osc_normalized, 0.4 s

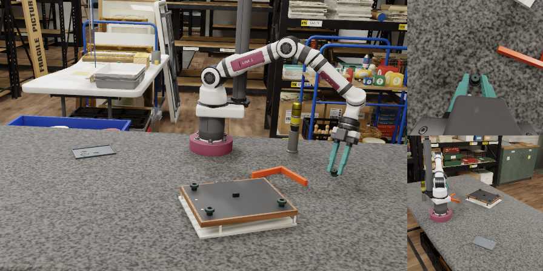R 272 417 50, 31 -23 -92, -66 -75 -3, 25. Camera 1596 27 608, -94 -3 -33, -5 100 4

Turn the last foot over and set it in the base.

[-0.007, -0.011, 0.002, 0.289, 0.306, -0.008, 0.50]
